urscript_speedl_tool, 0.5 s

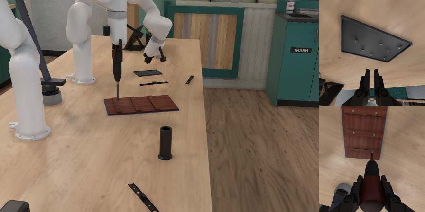R -166 341 1432, -1 100 1, 32 1 -95, 34. L -54 505 2025, -35 85 39, -70 3 -71, 7. Camera 593, 1 37 93, 100 -2 0

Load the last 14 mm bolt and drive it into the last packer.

speedl(in_tool([0.000, 0.000, 0.000, 0.00, 0.00, 0.00]), a=5) # right
rq_move(255) # right
speedl(in_tool([-0.002, -0.001, 0.018, 0.00, 0.00, 0.00]), a=5) # left
rq_move(230) # left
